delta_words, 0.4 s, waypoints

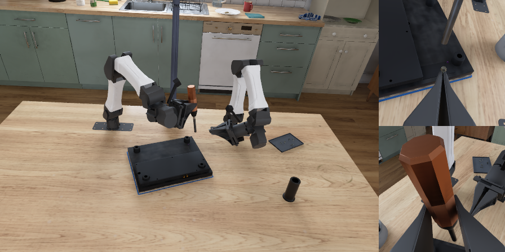R 41 586 972, 76 31 57, 63 -15 -76, 31. L 135 712 959, -87 49 8, 9 0 100, 1. Camera 850, 3 58 81, 100 -5 0

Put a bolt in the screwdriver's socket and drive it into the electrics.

R right 1 up 1 away 3 tipaway 0 close 10 L left 37 down 37 near 3 cw 9 tipleft 8 close 1
